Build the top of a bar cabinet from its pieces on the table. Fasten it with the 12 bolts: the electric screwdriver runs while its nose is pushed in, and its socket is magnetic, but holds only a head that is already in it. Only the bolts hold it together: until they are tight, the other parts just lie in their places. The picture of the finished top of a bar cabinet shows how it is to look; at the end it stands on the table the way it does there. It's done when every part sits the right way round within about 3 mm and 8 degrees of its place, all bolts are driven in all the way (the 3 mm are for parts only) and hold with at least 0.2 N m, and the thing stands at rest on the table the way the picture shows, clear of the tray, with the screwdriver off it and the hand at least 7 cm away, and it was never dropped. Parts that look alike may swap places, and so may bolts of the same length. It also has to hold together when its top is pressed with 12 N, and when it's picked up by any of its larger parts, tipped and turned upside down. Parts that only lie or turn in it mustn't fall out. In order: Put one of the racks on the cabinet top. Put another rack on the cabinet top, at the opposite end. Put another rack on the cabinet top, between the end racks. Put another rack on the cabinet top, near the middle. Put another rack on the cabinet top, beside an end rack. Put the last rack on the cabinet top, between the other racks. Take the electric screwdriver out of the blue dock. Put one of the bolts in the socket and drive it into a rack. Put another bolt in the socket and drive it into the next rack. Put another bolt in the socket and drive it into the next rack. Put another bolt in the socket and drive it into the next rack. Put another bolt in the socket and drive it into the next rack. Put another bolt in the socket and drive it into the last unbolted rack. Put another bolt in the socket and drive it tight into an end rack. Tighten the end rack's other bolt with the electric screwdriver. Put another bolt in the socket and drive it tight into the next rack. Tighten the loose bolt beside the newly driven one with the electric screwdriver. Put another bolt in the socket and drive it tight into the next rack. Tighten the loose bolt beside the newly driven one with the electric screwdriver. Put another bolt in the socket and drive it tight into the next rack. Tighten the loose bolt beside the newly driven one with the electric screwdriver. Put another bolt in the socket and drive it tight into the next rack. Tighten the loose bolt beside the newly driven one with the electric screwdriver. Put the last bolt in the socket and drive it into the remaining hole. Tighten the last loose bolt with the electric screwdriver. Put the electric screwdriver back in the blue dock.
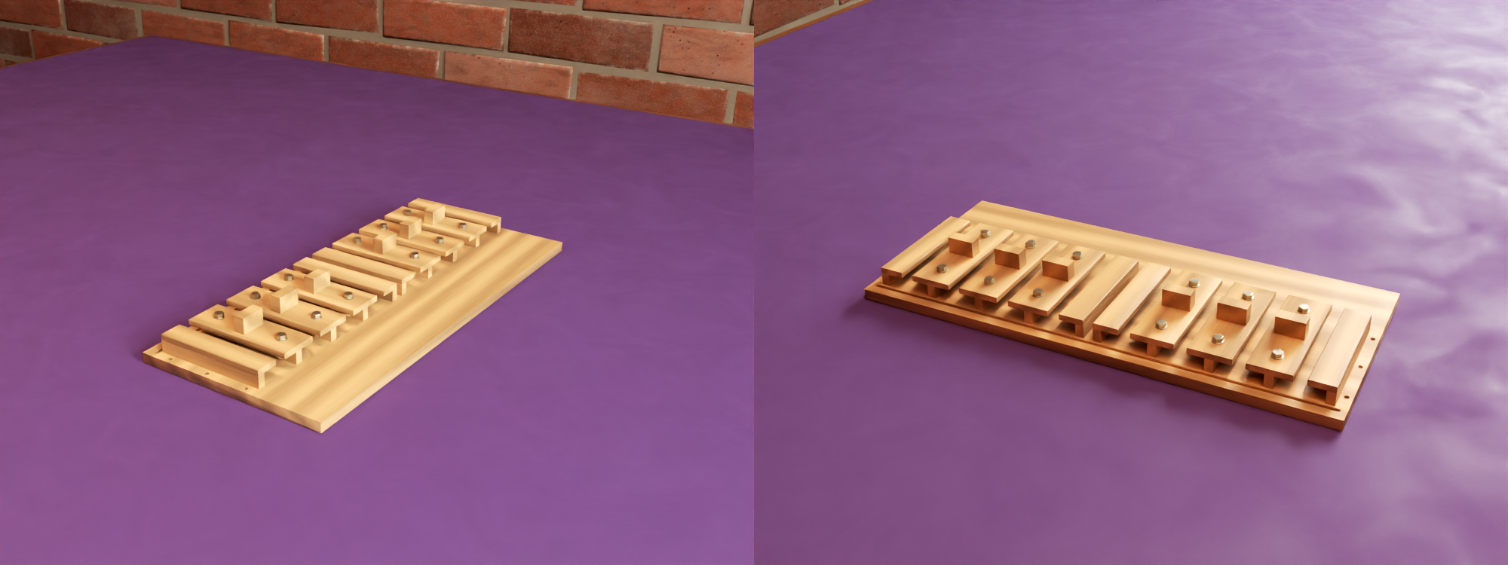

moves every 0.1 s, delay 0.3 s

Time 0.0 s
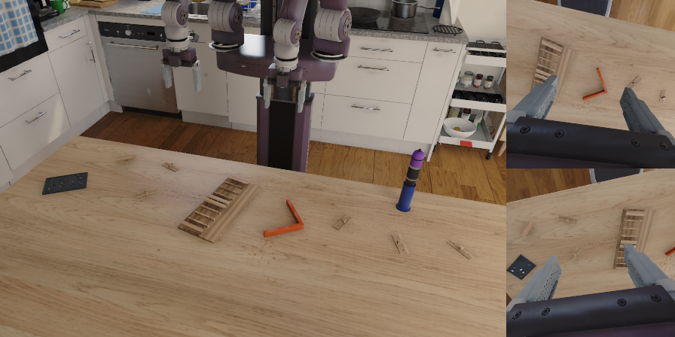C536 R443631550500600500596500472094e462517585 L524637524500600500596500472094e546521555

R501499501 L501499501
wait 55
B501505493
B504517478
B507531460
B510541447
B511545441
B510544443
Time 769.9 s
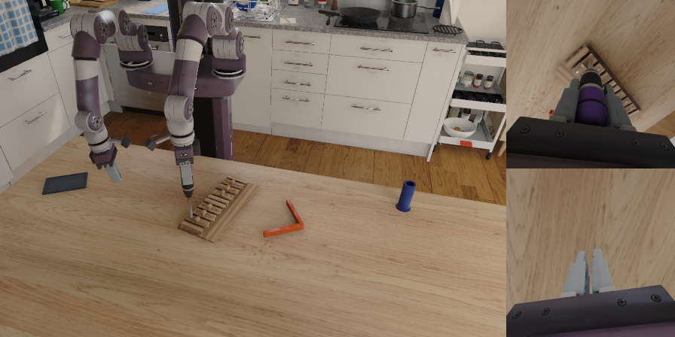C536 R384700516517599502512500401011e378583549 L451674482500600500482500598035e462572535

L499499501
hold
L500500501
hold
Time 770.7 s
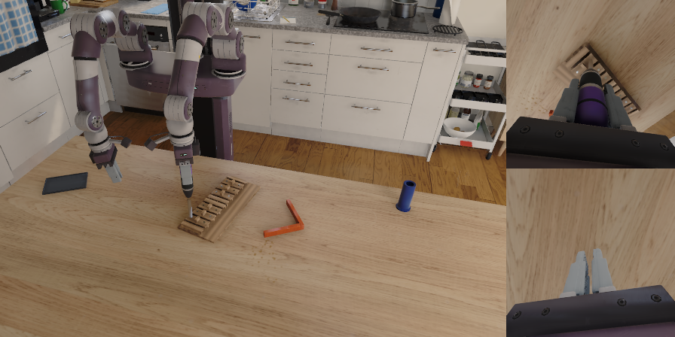C536 R384700516517599502512500401011e378583549 L451674482500600500482500598035e462572534

hold
L500498501
L500497501
hold
L501496501
L501497501
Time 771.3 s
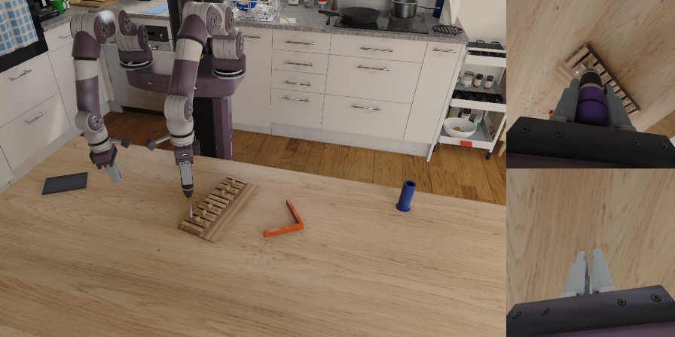C536 R384700516517599502512500401011e378583549 L451674482500600500482500598035e462572534

L500499501
hold
L499500501
hold
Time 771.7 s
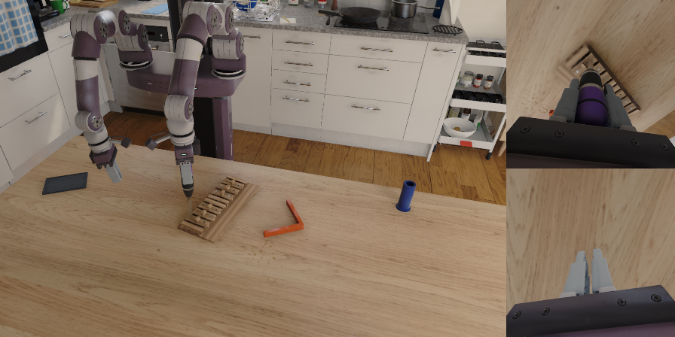C536 R384700516517599502512500401011e378583549 L451674482500600500482500598035e463572534

hold
hold
L500499501
hold
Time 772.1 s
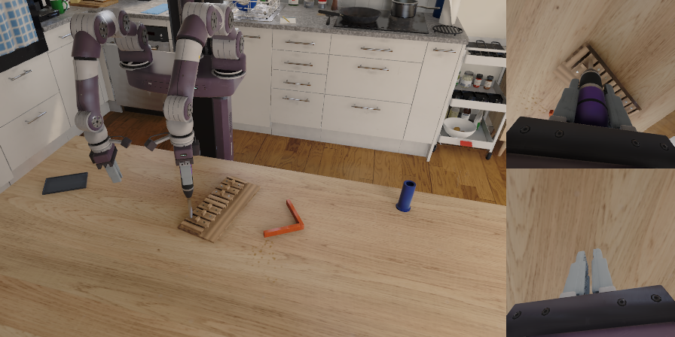C536 R384700516517599502512500401011e378583549 L451674482500600500482500598035e462572534

hold
L500498501
L500497501
L500496501
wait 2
L501499501
L501500501
L500500501
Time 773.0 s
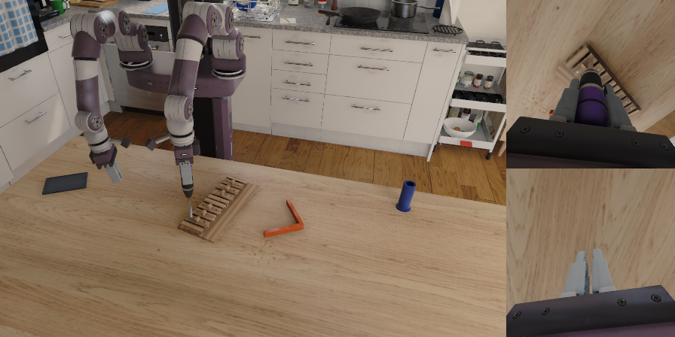C536 R384700516517599502512500401011e378583549 L451674482500600500482500598035e462572535

hold
hold
hold
hold
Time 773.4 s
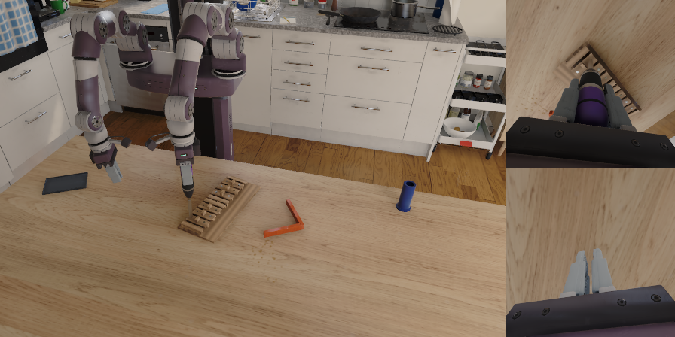C536 R384700516517599502512500401011e378583549 L451674482500600500482500598035e463572534

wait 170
R504499501499499499489 L500500501
R512500501499497498500 L500502502
R523500500497495496500 L500504502
R536500498495492494500 L500505502
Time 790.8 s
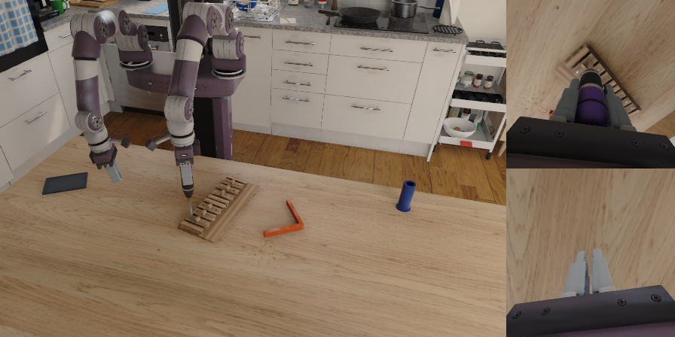C536 R384700516517599502512500401011e378583549 L451674482500600500482500598035e463573534

R545500497494489492500
R550499496493488491500e521504496 L501504502
R552499496493488491500
R553501497492488491500 L500503501
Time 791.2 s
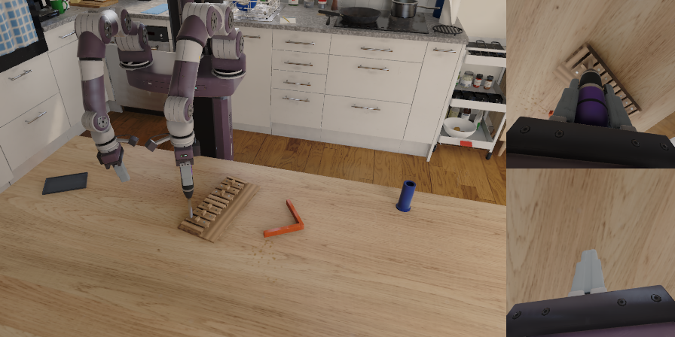C536 R396701516523597499521494402000e384584549 L451675482500600500481500598035e462573534

R554503498491488490500 L500504501
R554500498491488490500
R554499498491488491500
R553499498490488492500
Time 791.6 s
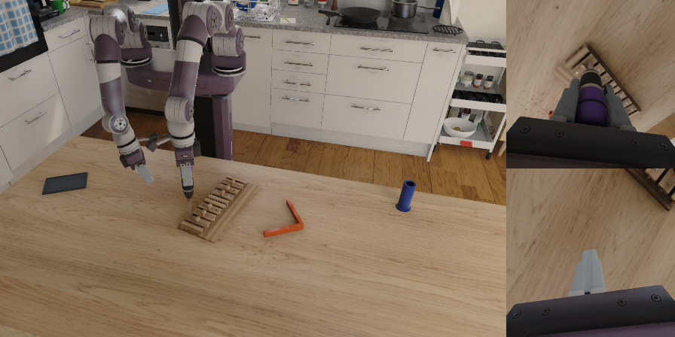C536 R418701514535593494536481409000e395586549 L451675482500600500482500598035e462572533

R553499497489489491500
R553500496489489491500e524515504
R550501496490490492500 L499503502e499507501
R544504497491492493500
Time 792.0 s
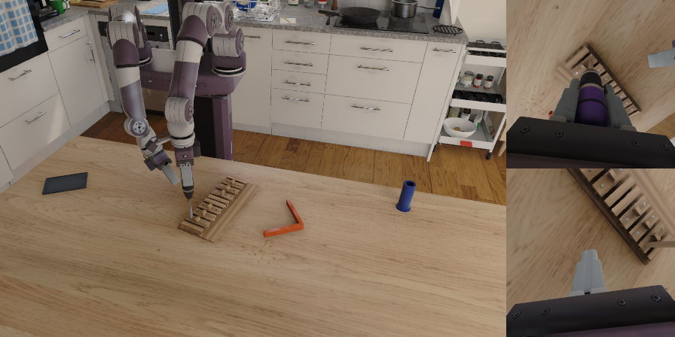C536 R440702513547588490548465420000e405591552 L451676482500600500482500598035e462573533

R536508499493494495500
R526512498495496497500 L500504502
R516517498498498498500
R509515498
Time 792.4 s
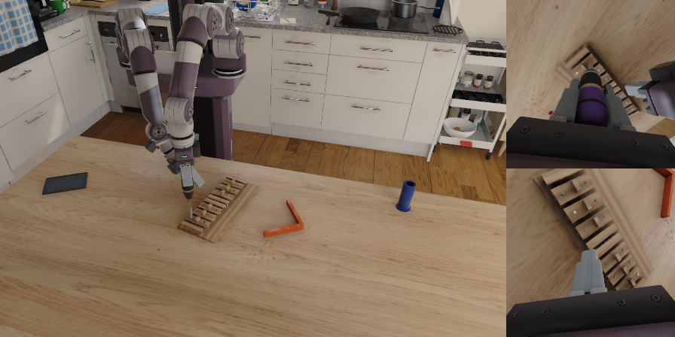C536 R460704512557581485554450432000e414599553 L451676482500600500481500598035e462573534

R504511499
R501508500
R499506501
R498504501
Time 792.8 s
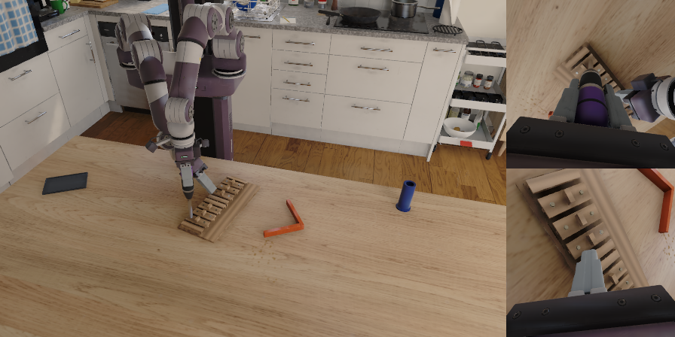C536 R466710511559579485555447435000e416606553 L451676482500600500482499598035e462574534

R498504501 L500504501
hold
hold
hold
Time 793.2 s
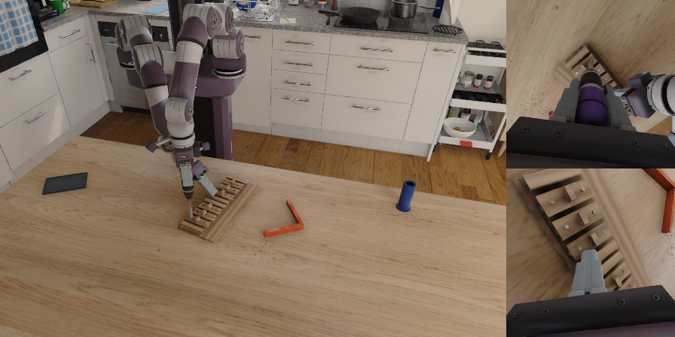C536 R466712511560579485554446435000e416608553 L451676482500600500482500598035e462574534

hold
hold
hold
hold
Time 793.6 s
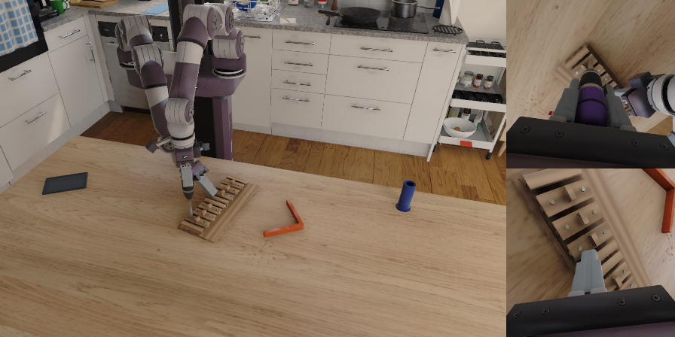C536 R466712511560579485554446435000e416608553 L451676482500600500481500598035e462574534

L500504502
hold
hold
hold
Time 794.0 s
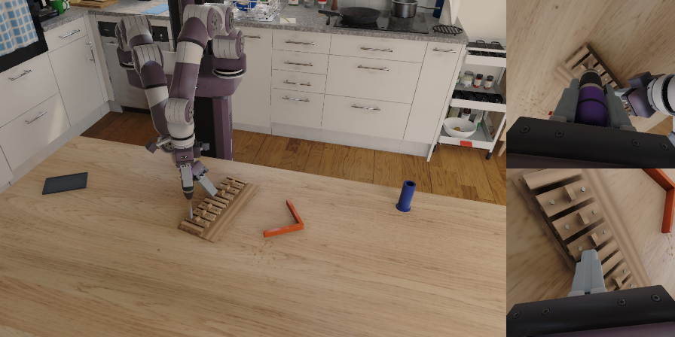C536 R466712511560579485554446435000e416608553 L451676482500600500482500598035e462574534

hold
hold
hold
hold
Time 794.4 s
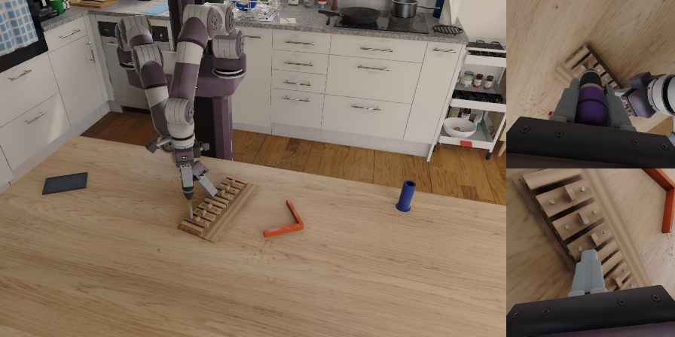C536 R466712511560579485554446435000e416608553 L451676482500600500481500598035e462574534

hold
hold
hold
hold
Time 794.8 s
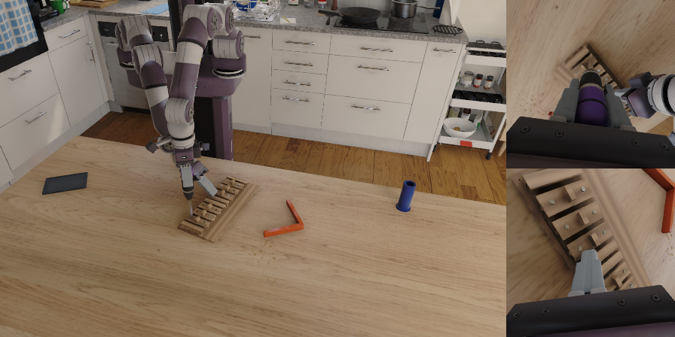C536 R466712511560579485554446435000e416608553 L451676482500600500481500598035e462574534

hold
hold
hold
hold
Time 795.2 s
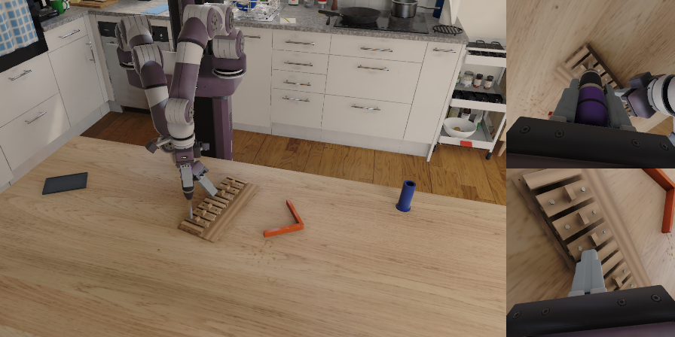C536 R466712511560579485554446435000e416608553 L451676482500600500481500598035e462574534

L500502501
L499497501
L501492501
L506485500500499499500
L511477498500497499500
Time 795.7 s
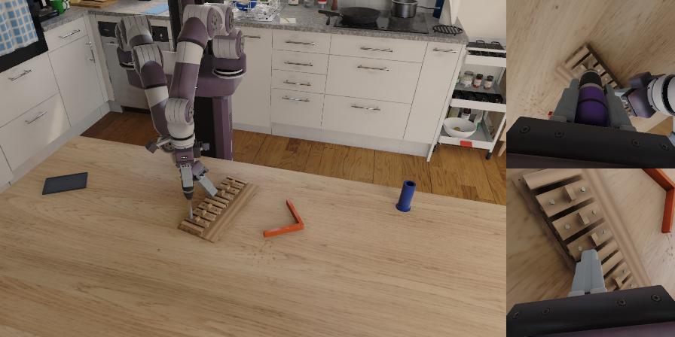C536 R466712511560579485554446435000e416608553 L451676482500600500481500598035e462574534

L514478497500496499500
L516483497500496499500
L516488497500496499500
L515491497500496499500
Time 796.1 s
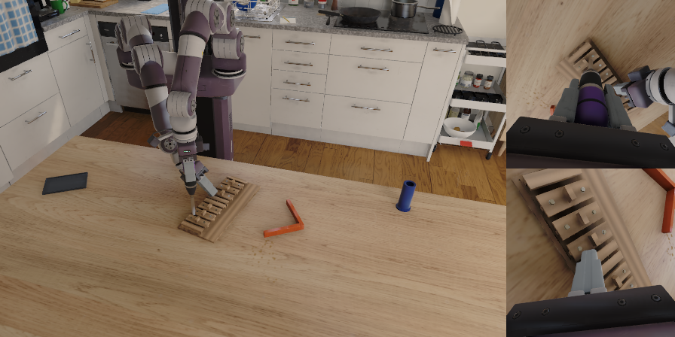C536 R466712511560579485554446435000e416608553 L455669481500600500478500598035e465570535

L512495498500497500500
L508498499
hold
hold
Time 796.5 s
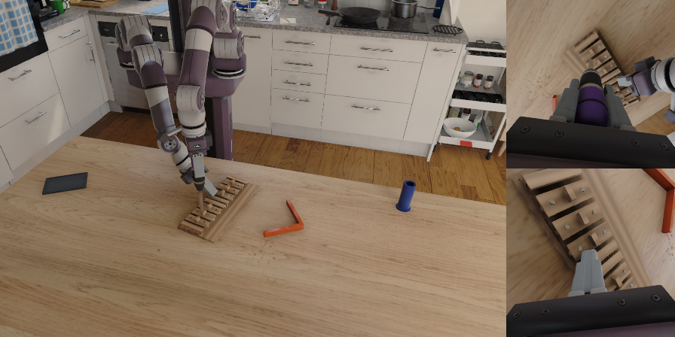C536 R466712511560579485554446435000e416608553 L461666480501600500473500596035e468568536

hold
hold
hold
hold
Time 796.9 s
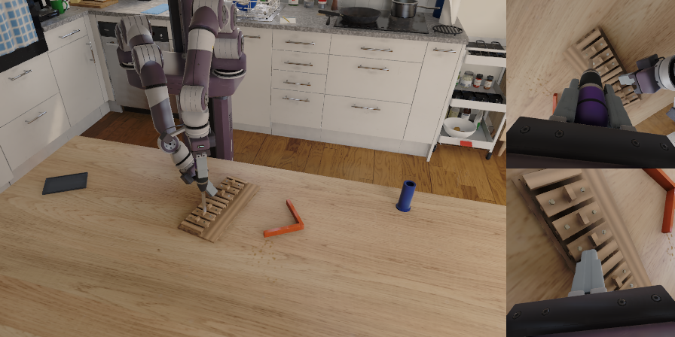C536 R466712511560579485554446435000e416608553 L462666480501600500473500596035e469568535

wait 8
L499499501
L499502499
L499506497
L498511494
L498513492
L498511493
L498506495
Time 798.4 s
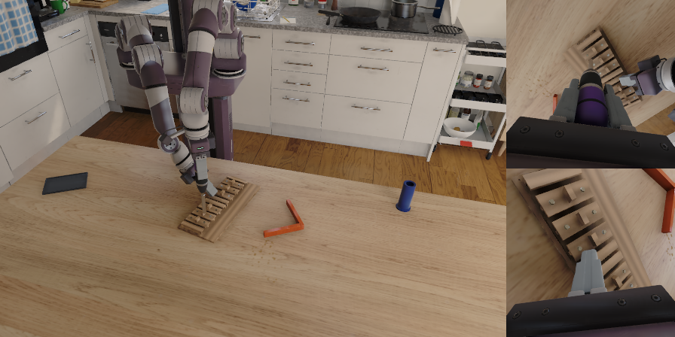C536 R466712510560579485554446435000e416608553 L462669479501600501473500596035e469571534

L499503499
L499501501
L499500501
L499499501
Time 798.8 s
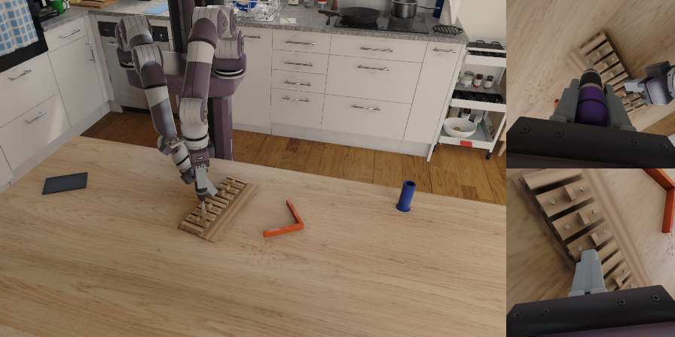C536 R466712510560579485554447435000e416608553 L462673476501600501473500596035e468575531

hold
L499498502
L499498501
L498498500
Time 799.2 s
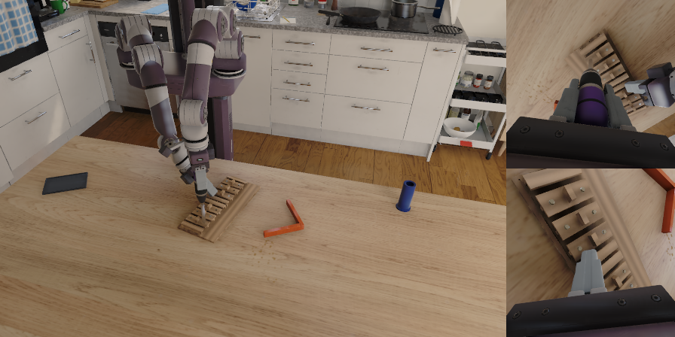C536 R466712510560579485554446435000e416608553 L462674476501600501473500596035e468576531

L499498499
L500498500
L501499501
hold
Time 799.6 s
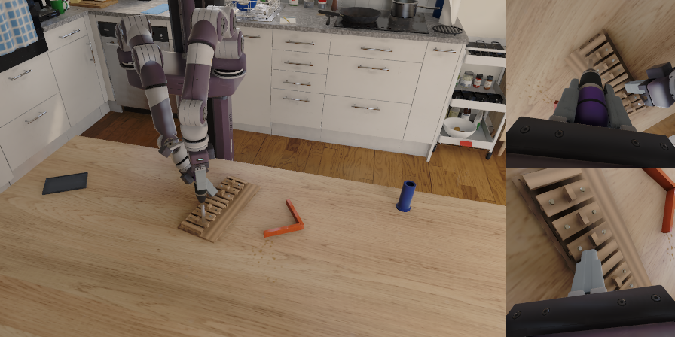C536 R466712510560579485554446435000e416608553 L461674476501600501473500596035e468576531

L500499502
hold
L499499502
L498499501
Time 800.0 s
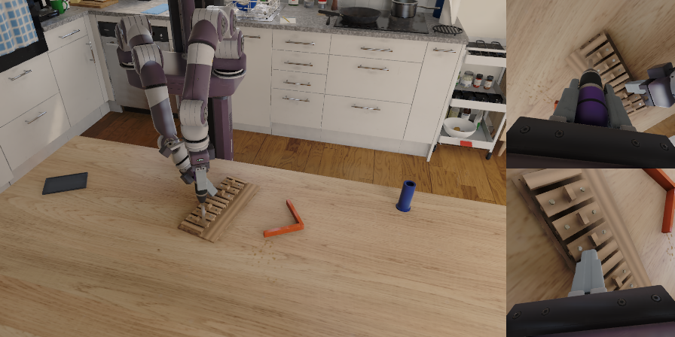C536 R466712510560579485554446435000e416608553 L462674476501600500473500596035e468576531

hold
L499500500
L500502500
L500503500
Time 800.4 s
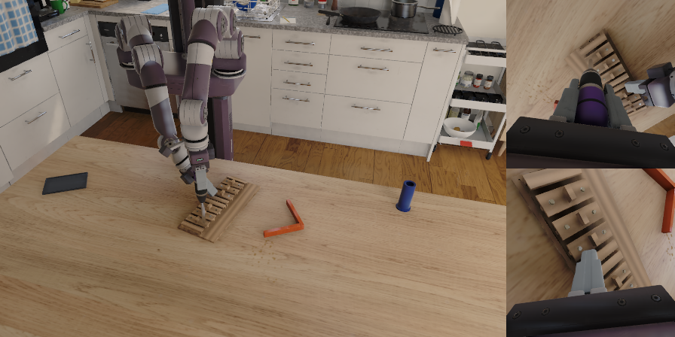C536 R466712510560579485554446435000e416608553 L461674476501600501473500596035e468576531

L499505500
L499505501
L499504501
L500504501
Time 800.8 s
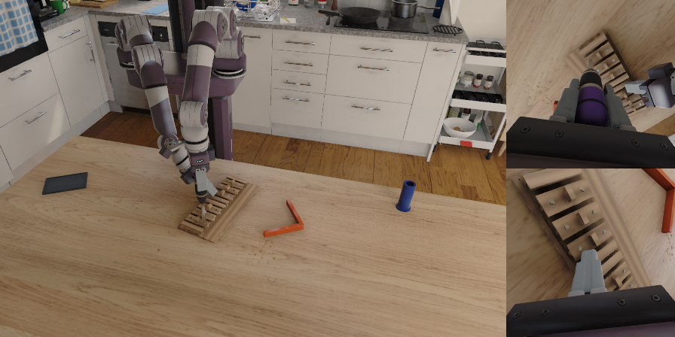C536 R466712510560579485554446435000e416608553 L462675476501600501473499596035e468577530

hold
L499504501
hold
hold
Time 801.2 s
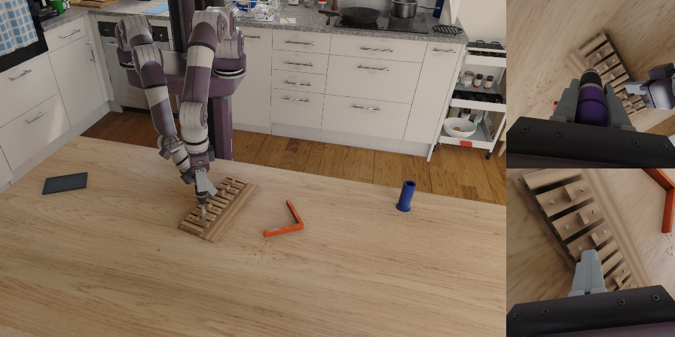C536 R466712510560579485554446435000e416608553 L462676476501600501473499596035e468577530

L500504501
hold
hold
hold
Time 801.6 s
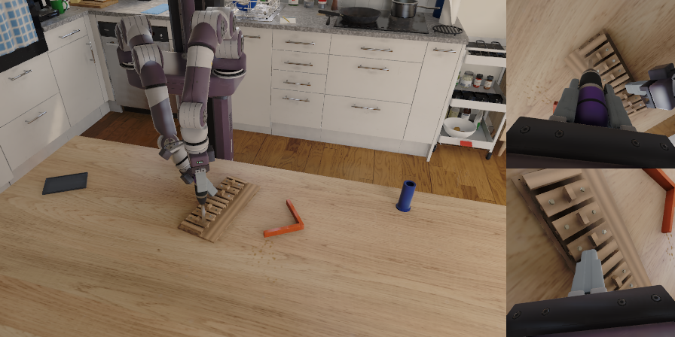C536 R466712510560579485554446435000e416608553 L462676476501600501473499596035e468577530

hold
hold
hold
hold
